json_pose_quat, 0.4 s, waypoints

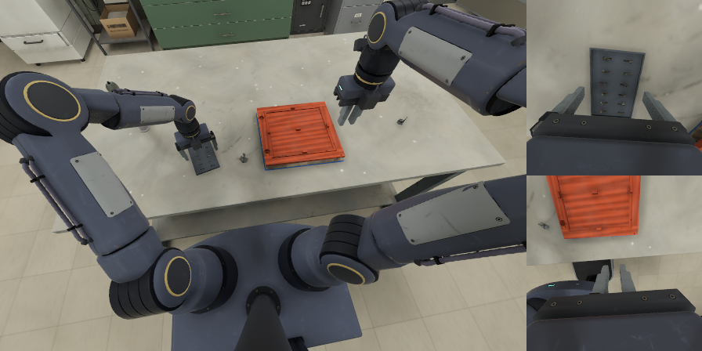R 372 -291 282, 0 0 -100, 0 -100 0, 19. L 506 161 35, 0 0 -100, 26 -97 0, 108. Base. Camera 35 -10 690, 45 -7 -89, -16 -99 0
{"right": {"position": [0.372, -0.291, 0.282], "rotation": [0.002, -1.000, -0.002, 0.002], "gripper": 0.019}, "left": {"position": [0.506, 0.161, 0.035], "rotation": [0.000, 0.991, 0.130, 0.001], "gripper": 0.108}, "base": [0.000, 0.000, 0.000]}

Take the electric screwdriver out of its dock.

{"left": {"position": [0.506, 0.161, 0.083]}}
